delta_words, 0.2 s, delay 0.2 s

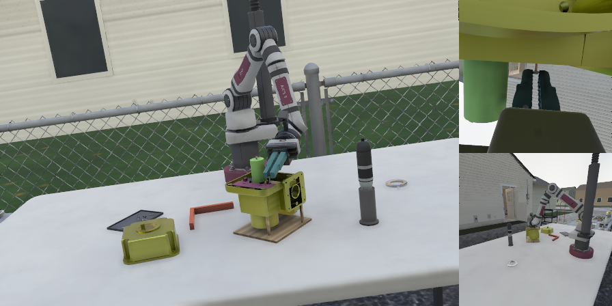R 55 335 1150, -40 26 -88, 91 0 -41, 6. Camera 1258, -3 23 97, 99 14 0

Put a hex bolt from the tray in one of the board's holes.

R down 4 tipnear 2 tipright 1 close 6
